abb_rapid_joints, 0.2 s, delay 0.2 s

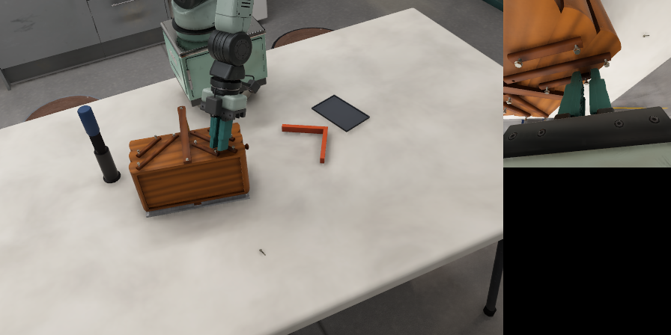R joints -24 36 -35 130 65 1 -8, 423 -139 179, 28 -34 -90, 84 53 7, 13. Camera 1240 -337 920, -67 22 -70, 39 92 -8
MoveAbsJ [-24.0,36.3,-35.0,130.1,65.0,1.1,-8.4], vmax, fine, tool0;
g_MoveTo 12.7;

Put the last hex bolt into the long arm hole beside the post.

MoveAbsJ [-21.5,35.0,-36.7,122.3,51.4,12.0,-12.0], vmax, fine, tool0;
g_MoveTo 33.7;
